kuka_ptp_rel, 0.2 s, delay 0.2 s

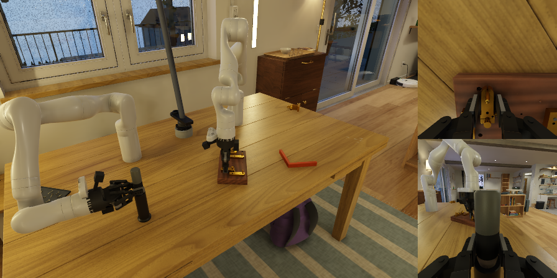R joints -60 75 -21 78 -42 97 147, 476 -444 138, 17 99 1, 99 -17 1, 31. L joints 43 48 -1 82 1 50 85, 459 -54 58, 0 0 -100, -77 64 0, 26. Camera 1186 -616 687, -73 49 -48, 57 82 -3

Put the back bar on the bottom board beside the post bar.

R: GRIP(20.8)
L: PTP_REL {A1 0.01, A2 -1.08, A3 -0.13, A4 -0.39, A5 0.07, A6 1.47, A7 -0.14}
